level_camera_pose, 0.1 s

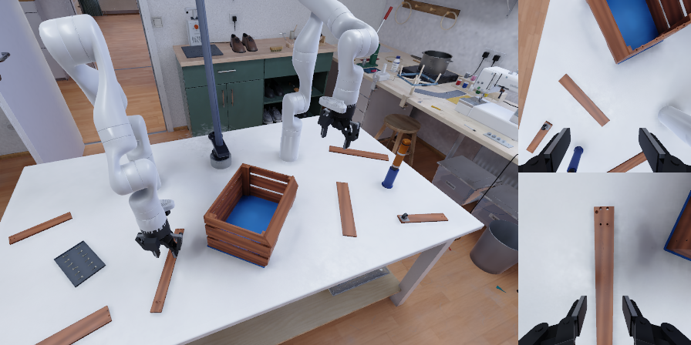R -273 739 487, 5 100 0, 100 -5 -1, 48. L 273 507 787, 0 100 0, -66 0 75, 85. Camera 807, 2 64 77, 100 -3 0
R432685372505600500600495499048 L568627447500600500434500575085

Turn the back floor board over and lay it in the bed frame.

R432691380507600499600493499048
